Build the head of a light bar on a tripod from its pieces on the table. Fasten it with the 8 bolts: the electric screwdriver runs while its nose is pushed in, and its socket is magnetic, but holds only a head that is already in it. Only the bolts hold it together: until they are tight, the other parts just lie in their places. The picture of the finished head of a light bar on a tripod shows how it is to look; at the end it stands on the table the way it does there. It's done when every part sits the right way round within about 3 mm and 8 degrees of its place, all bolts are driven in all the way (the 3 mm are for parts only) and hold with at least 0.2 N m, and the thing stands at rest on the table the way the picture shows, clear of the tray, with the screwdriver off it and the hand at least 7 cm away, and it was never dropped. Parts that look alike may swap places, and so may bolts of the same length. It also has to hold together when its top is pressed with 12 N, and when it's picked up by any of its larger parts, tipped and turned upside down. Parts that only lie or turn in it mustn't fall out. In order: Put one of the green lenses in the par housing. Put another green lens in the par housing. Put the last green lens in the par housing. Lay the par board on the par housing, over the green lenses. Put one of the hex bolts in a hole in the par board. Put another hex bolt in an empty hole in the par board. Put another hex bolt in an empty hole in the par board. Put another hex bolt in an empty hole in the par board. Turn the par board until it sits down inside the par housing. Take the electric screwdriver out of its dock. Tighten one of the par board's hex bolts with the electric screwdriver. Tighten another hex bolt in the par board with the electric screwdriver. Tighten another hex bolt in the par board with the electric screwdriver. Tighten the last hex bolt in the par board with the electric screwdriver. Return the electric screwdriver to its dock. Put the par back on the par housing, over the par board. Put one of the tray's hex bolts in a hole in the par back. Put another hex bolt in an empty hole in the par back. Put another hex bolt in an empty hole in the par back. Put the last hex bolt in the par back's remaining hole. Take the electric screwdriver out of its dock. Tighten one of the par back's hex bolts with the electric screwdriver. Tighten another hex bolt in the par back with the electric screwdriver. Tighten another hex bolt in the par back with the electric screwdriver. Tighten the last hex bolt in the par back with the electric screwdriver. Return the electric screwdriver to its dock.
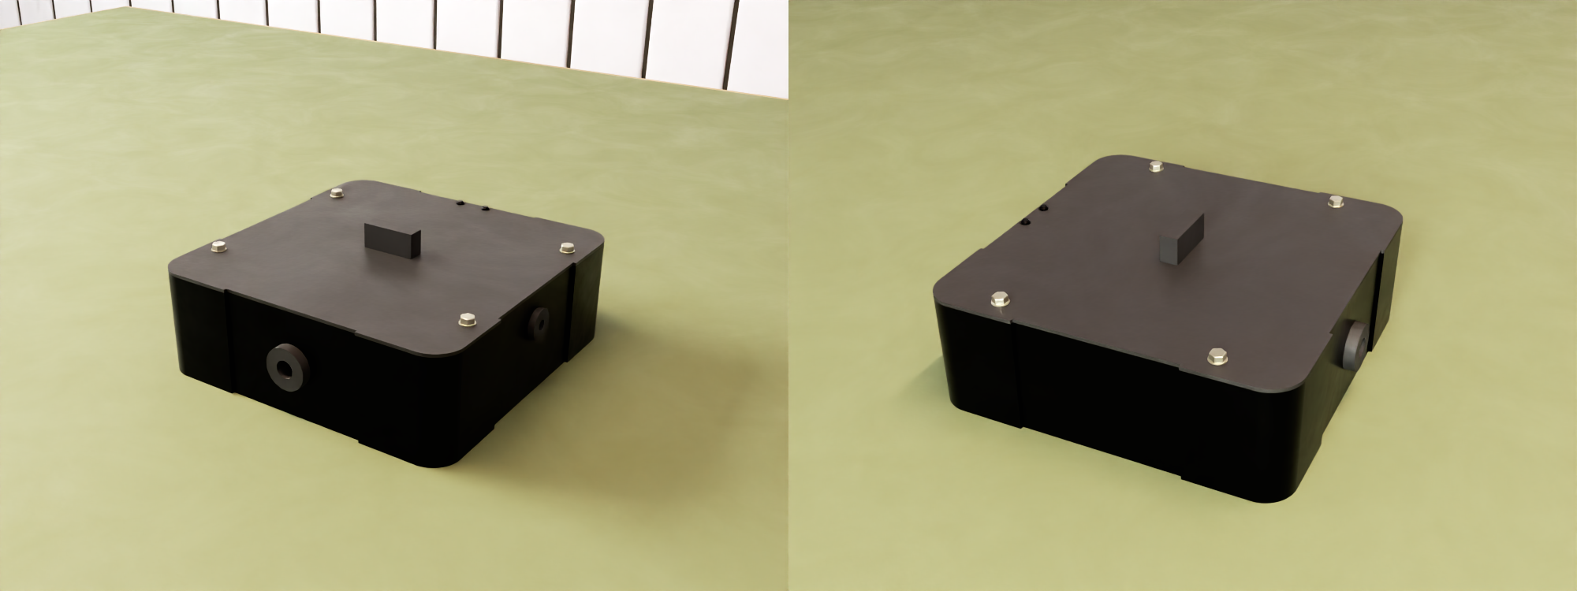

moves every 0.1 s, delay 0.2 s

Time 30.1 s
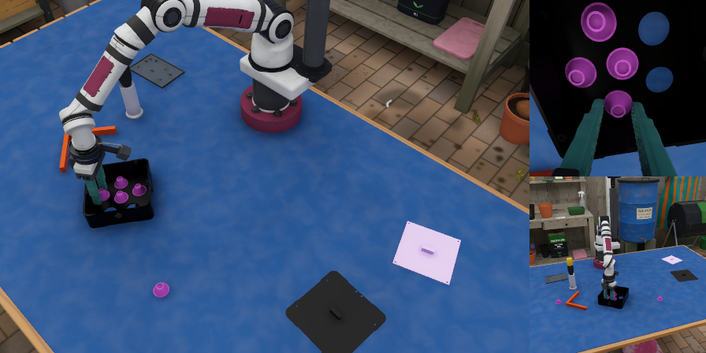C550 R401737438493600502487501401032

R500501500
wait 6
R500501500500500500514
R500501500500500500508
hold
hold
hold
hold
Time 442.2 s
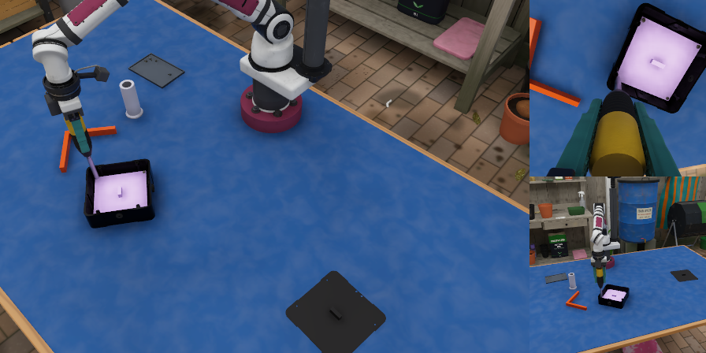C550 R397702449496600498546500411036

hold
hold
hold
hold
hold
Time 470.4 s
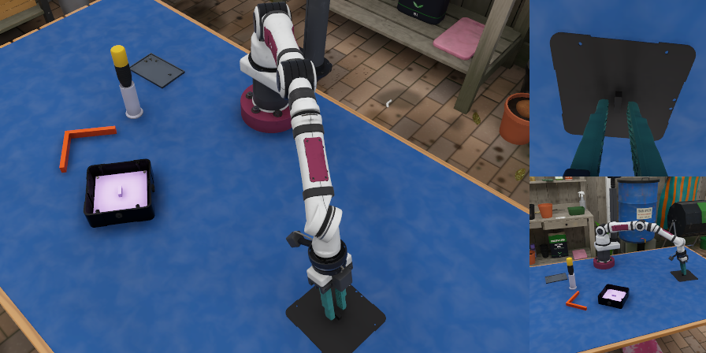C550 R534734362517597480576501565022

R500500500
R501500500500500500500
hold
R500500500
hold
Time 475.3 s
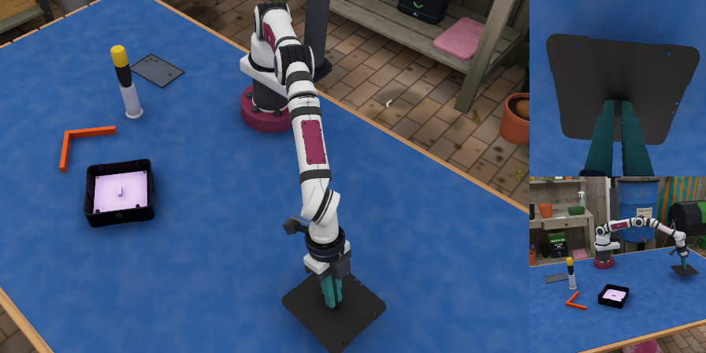C550 R532721362516596479576501565007

R470453503500503500500
R462461506500504500500
R455470510500505500500
R449481514501505500500
R447490517501505500500
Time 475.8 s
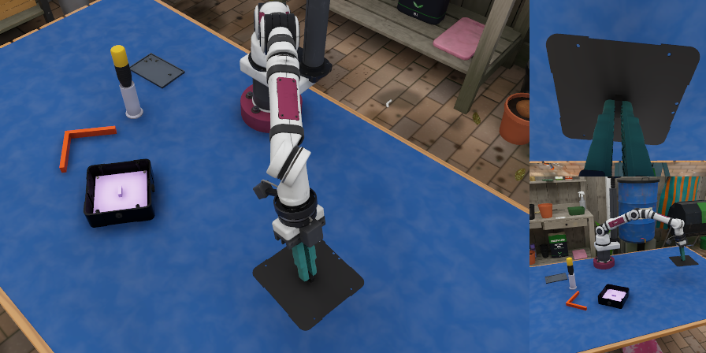C550 R516698364516596478579501561007

R447496518501505501500
R447498518500505501500
R446499517500505501500
R446499516501506500500
R446499517501506500500
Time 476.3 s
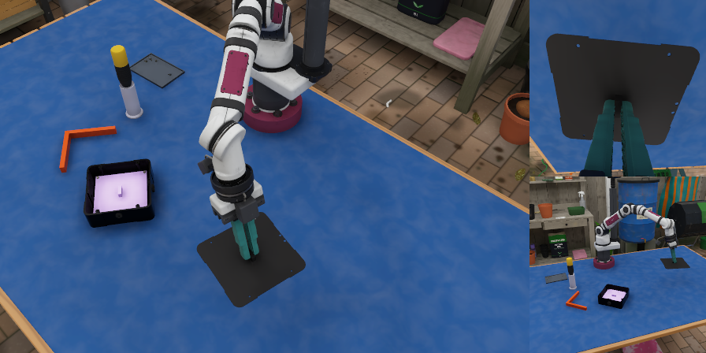C550 R489695372514596477584501554007

R446499518500506501500
R447499521500505501500
R448499524500505501500
R450500527500506501500
R453500531501506501500
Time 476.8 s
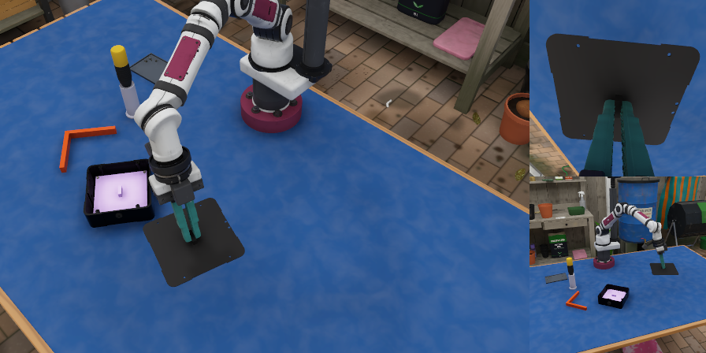C550 R465694381511596476589501546007

R456500535501506500500
R457501538500506500500
R459501540500506500500
R460501542501506501500
R462500542501506501500
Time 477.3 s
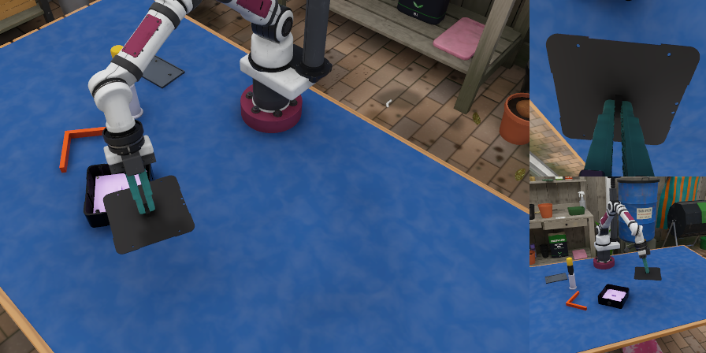C550 R442695397509596474593501537007

R463500541501506500500
R463500541501506500500
R461503542501506500500
R462509542501506501500
R465517540501505501500
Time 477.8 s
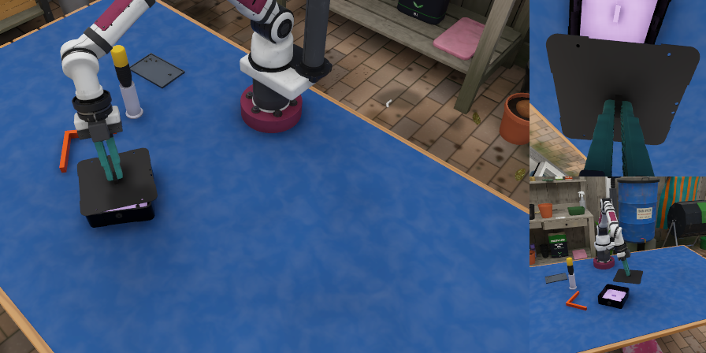C550 R420695420506596474597501526007

R472528535500505500500
R478537530500504500500
R484543525501503501500
R489541519501502501500
R494532512
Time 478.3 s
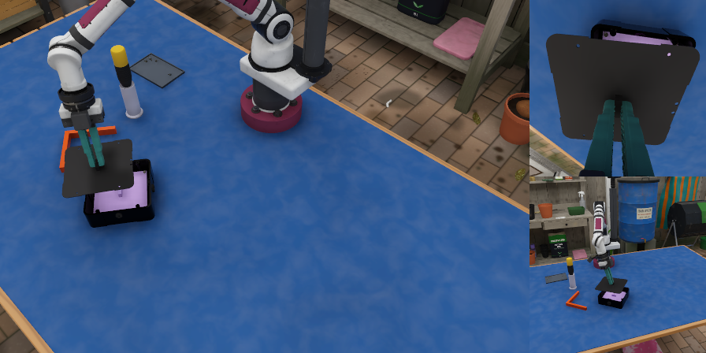C550 R406706436504596473598501519007

R497521506500501500500
R499510503
hold
hold
hold
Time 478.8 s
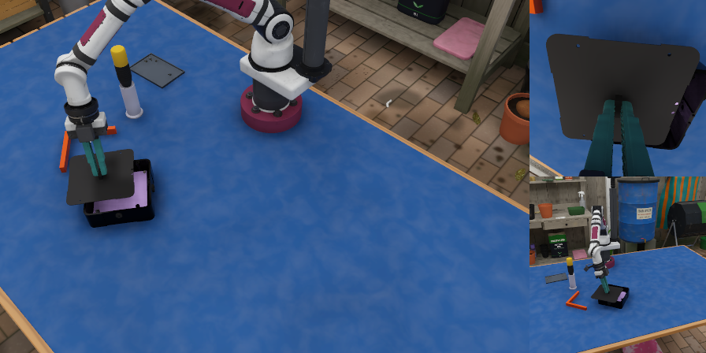C550 R403720442503597474599501516007

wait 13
R501499499
R506499497500501500500
R512500494
R517500492
R520500491500500500500
R518502492500501500500
R514504494
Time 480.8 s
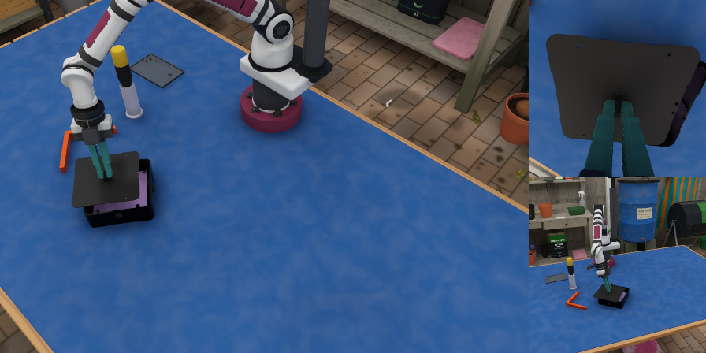C550 R407721440502597474599502515007

R508502497
R503500498499500500500
hold
hold
hold
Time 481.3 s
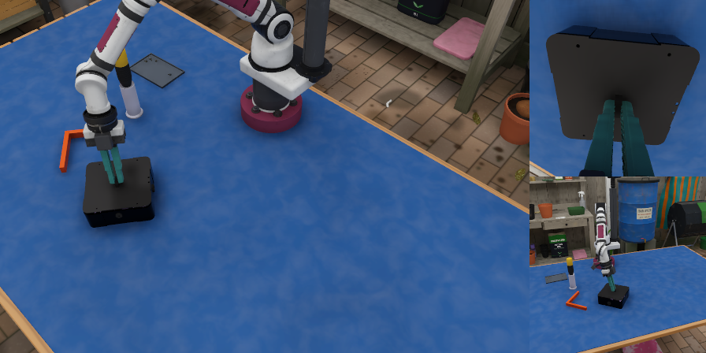C550 R413722437502596474599502514007

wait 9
R500500500
R500502500
R500504500
R500504501
R500504500
R500503500
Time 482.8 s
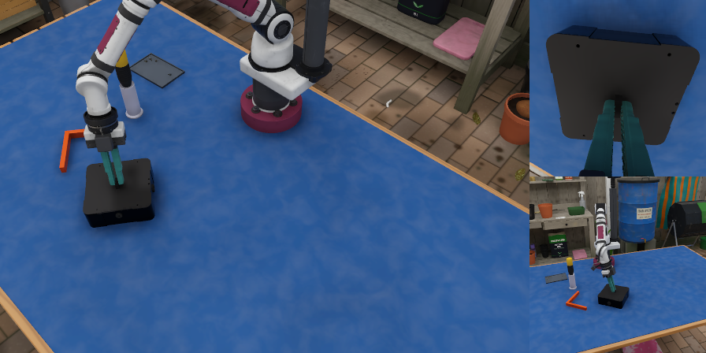C550 R413723437502596473599502514007

hold
R500501500
hold
hold
R501500500
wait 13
R500501500500500500515
R500501500500500500511
hold
hold
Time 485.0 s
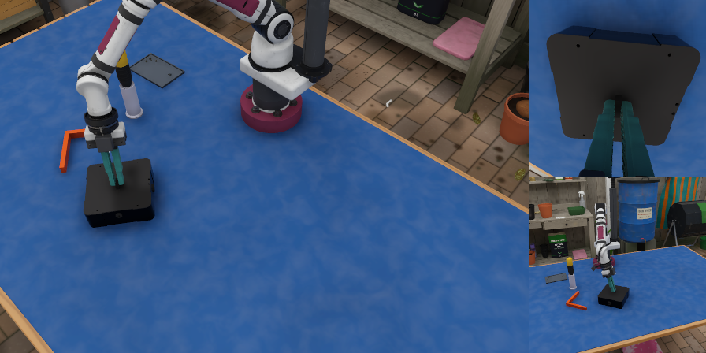C550 R413724437502596473599502514007

hold
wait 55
R500493500
R500485500
R499473503501501500500
R497463507501503500500
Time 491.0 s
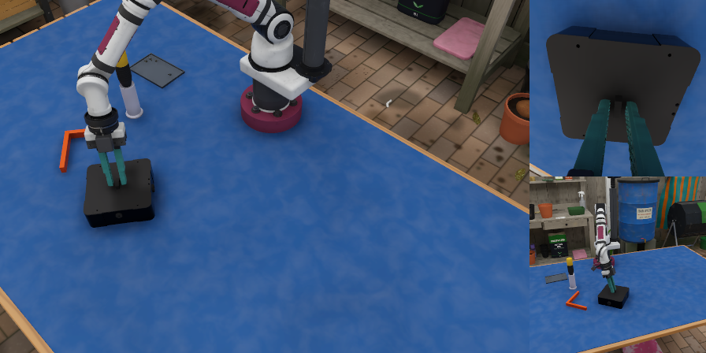C550 R413723437502596473599502514018

R495454510501505500500
R495450512501506500500
R495448513501507499500
R494448514501507499500
R493450518501508499500
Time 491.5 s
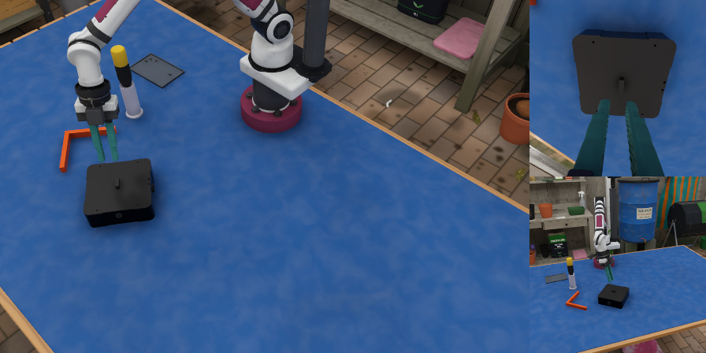C550 R412703441499597474600503508018

R493451522502510499500
R493455530502514499500
R493461537503518499504
R493472545503522499500
R493482551503524499500
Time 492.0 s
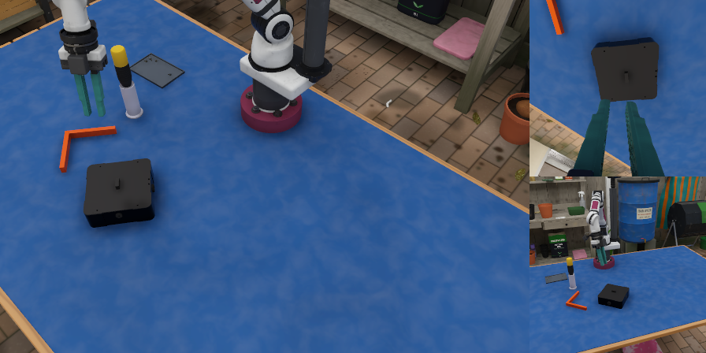C550 R408678451496597476600502491018

R494492555504526498500
R495498556504527498500
R496500556504528498500
R497501557504528498503
R501501558504528497500
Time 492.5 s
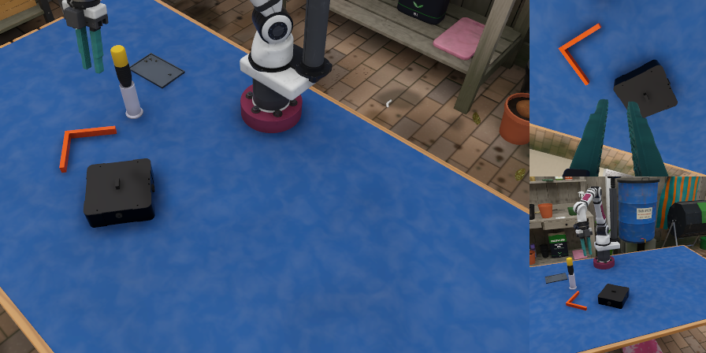C550 R406670474490598483590501456022

R505501558504529497500
R509500558503530496496
R512499557503531496500
R516499554503531496500
R521501552503531496500
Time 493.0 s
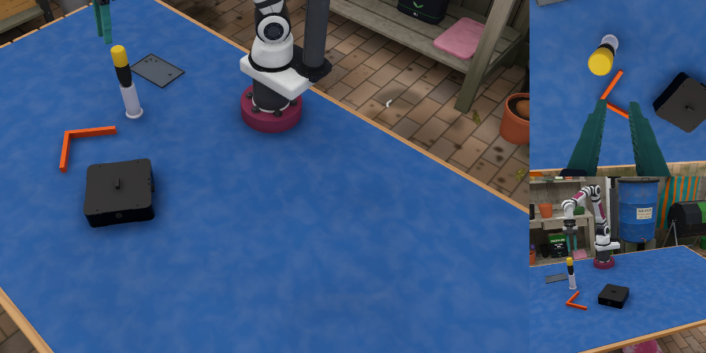C550 R407670506488599493553501415024

R523503551502530496500
R523505550501530495500
R522513546501528495500
R520524541501525496500
R518536533501521497500
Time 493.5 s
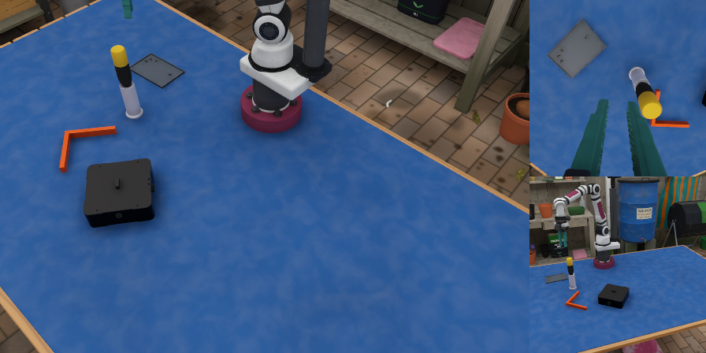C550 R417670531493600500503500400021

R516544525501517498500
R513550517501512498500
R509552511501509498500
R506554508500507499500
R505555507500506500500
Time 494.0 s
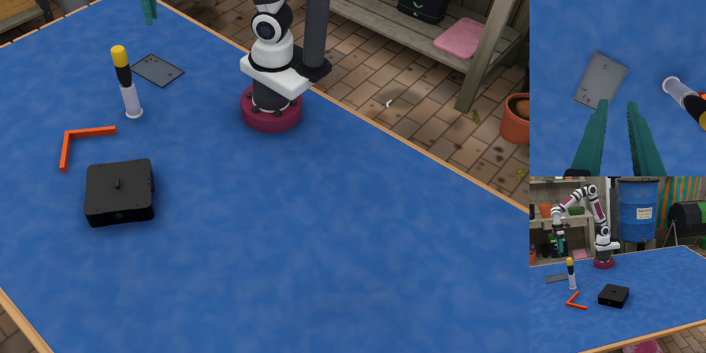C550 R426688546498600501470500405021

R505554507501505500500
R506552506501505500500
R506550506500505500500
R507546506500505500500
R506537504500504500500
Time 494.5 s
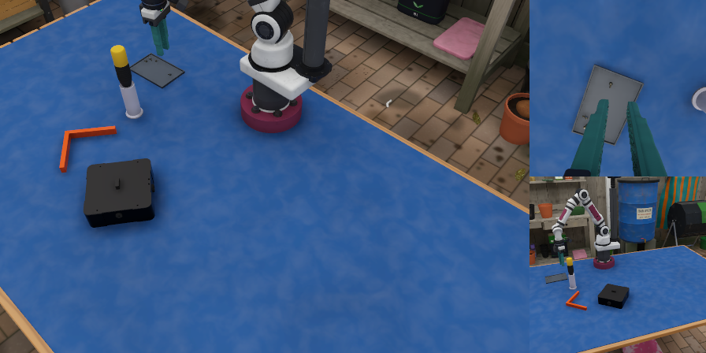C550 R429716550500600501460501408021

R504527502
R501515501501501500500
hold
hold
R500500500
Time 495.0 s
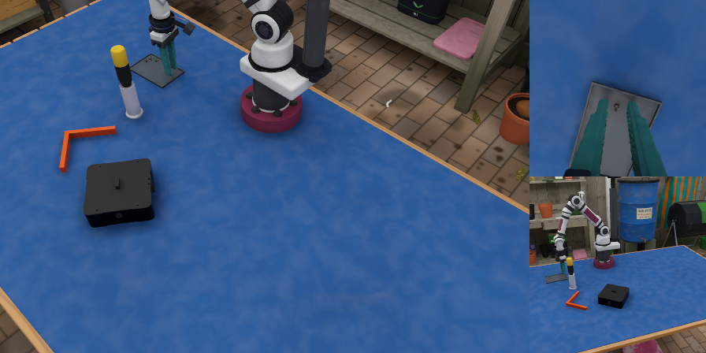C550 R431732552500600501455501411021

hold
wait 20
R500501500500501500490
R499502500500504500500
R499504500500506500500
R499505500500505500500
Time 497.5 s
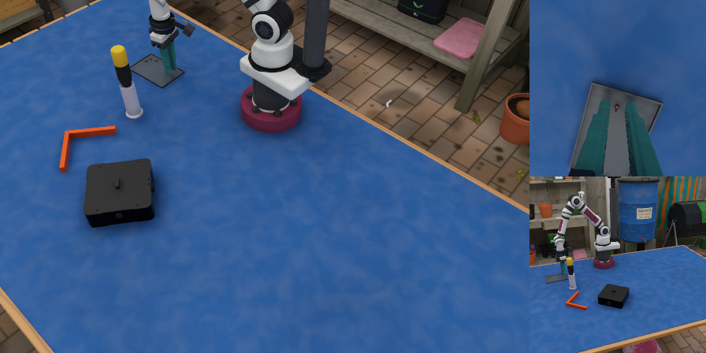C550 R431733552500600501455501411017

R500506500
R500506500
R500506500
R499505500
R500505500
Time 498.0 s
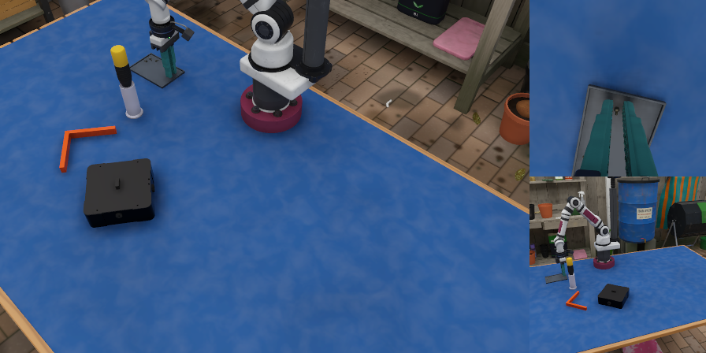C550 R431736552500600501449501414011

R500504501
R500504501
R500500500
hold
hold
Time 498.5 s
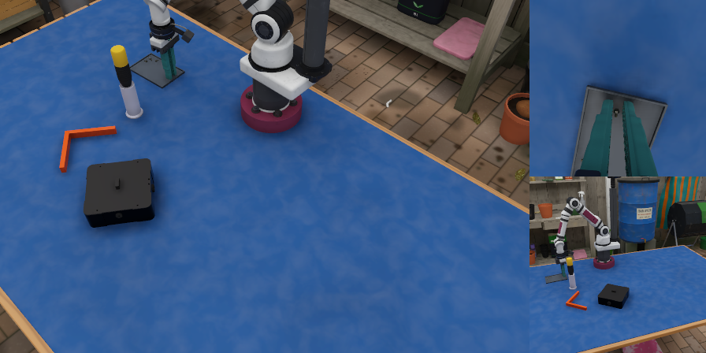C550 R430737552500600501449501414011

hold
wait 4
R500500500500500500489
hold
hold
hold
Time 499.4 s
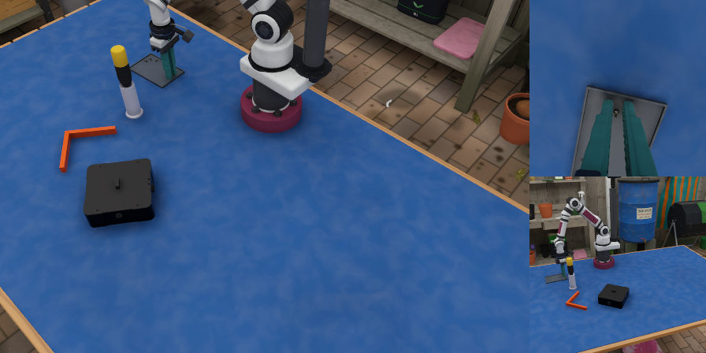C550 R430737552500600501449501414011

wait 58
R500498500
R500491501
R500480500
R498467497499502499500
R496456494498503498500
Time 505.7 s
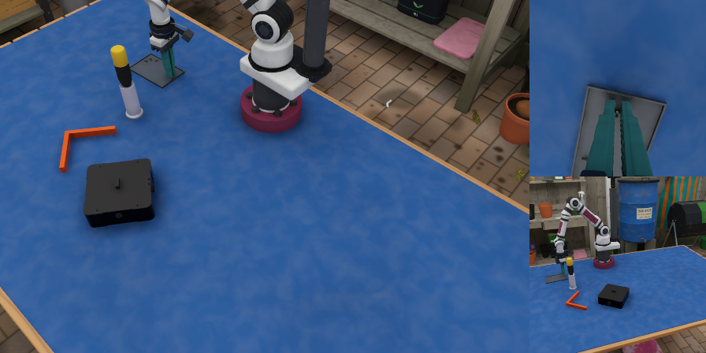C550 R430735552500600501449501414006

R495450492498504497500
R495448492498504496500
R494447492497504496500
R493446492497504496500
R493446492497504496500
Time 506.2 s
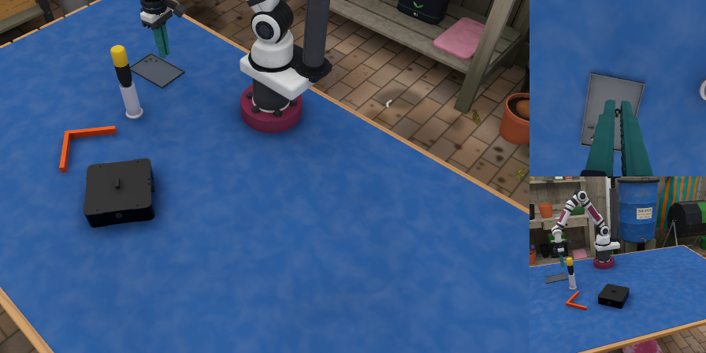C550 R429713549503600500445501416006

R493447490497505496500
R493448487496507495500
R492450481494509493500
R490456471491513490500
R488465461488518488500
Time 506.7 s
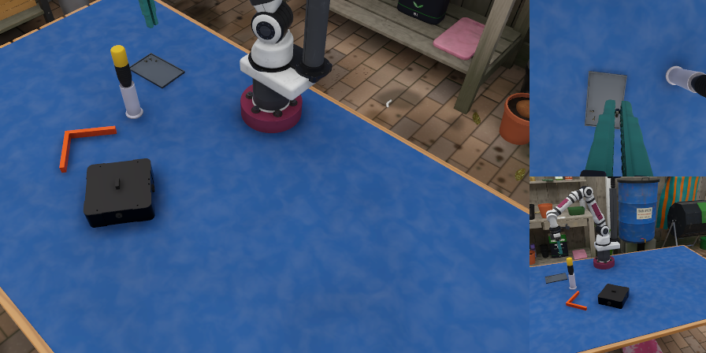C550 R425686544509599495438501421006

R485478452485522487500
R484488446483524488500
R484495441480525489500
R486498439479526490500
R489498439478526492500
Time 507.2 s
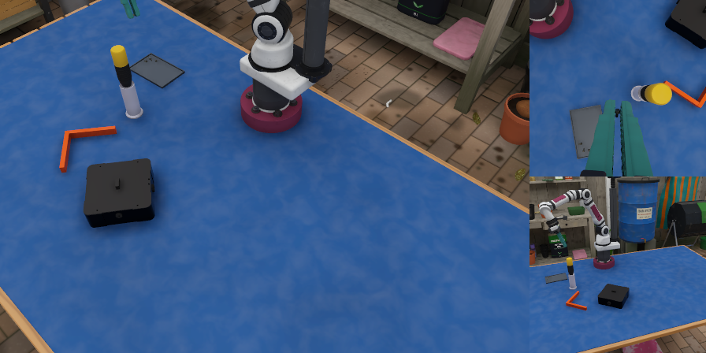C550 R419670524522593470417502444006

R493498440478526494500
R498499441478525496500
R502501442479523497500
R504503445480522499500
R504507450481521500500
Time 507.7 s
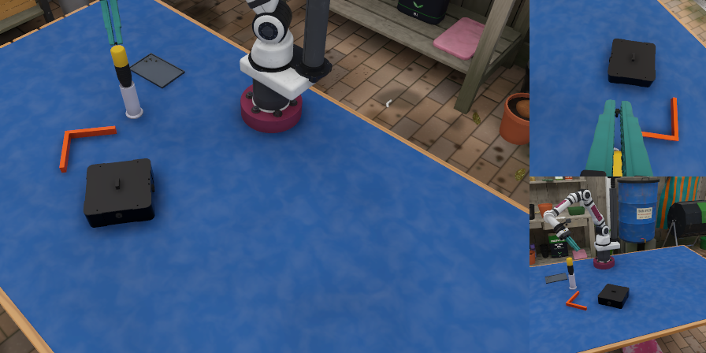C550 R415669493512572432401501484006

R505514456483519501500
R505524462486516501500
R506534468488514502500
R507543472490512502500
R508549479493510502500
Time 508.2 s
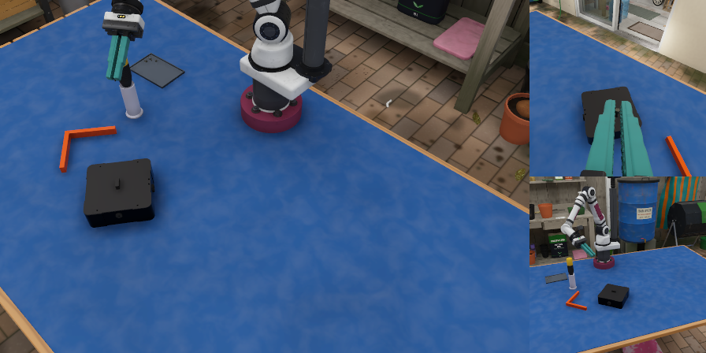C550 R417674470488549414401501515006

R508552485495508501500
R506553488496506501500
R505553489497506501500
R505550489497505501500
R505545491498505501500
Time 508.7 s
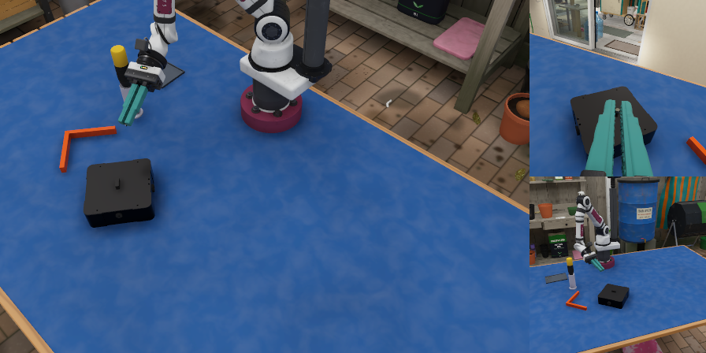C550 R420699458470534411405502532006

R504534494
R503522497500502500500
R502511499
hold
hold
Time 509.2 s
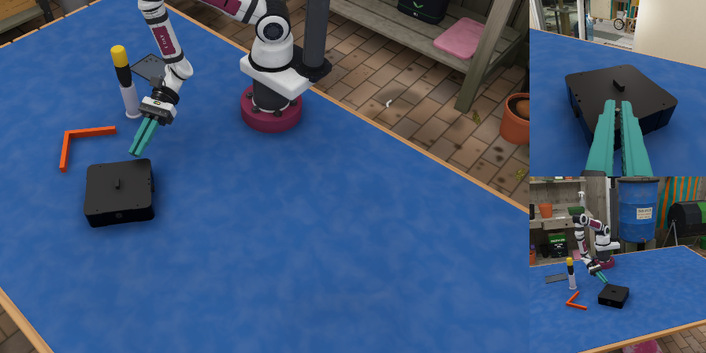C550 R422718454464530412407501538006

hold
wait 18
R499503499500500499500
R499504498500500498500
R499503499500500498500
R500501500
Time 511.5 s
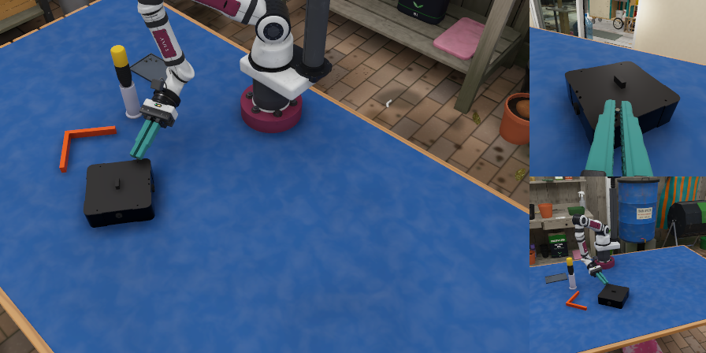C550 R422720454464531412408502538006

hold
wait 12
R500500500499500499500
R500501500498500498500
R500501500498500498500
hold
